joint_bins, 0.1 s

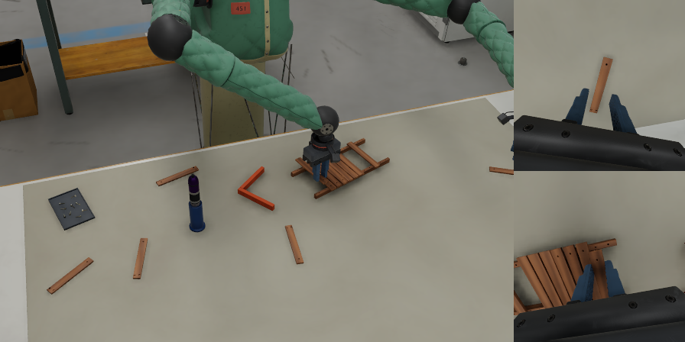R joints 106 15 -127 103 -83 55 64, 719 54 58, 4 1 -100, 29 -96 0, 20. L joints 70 65 -73 75 84 -85 71, 829 674 88, 1 -4 -100, -88 47 -3, 36. Torso joints 631. Base. Camera 1988 -552 1357, -70 22 -68, 30 96 1

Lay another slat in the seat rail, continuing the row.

128 128 128 128 128 128 128 38 126 127 128 126 127 129 127 83 128 128 128 128
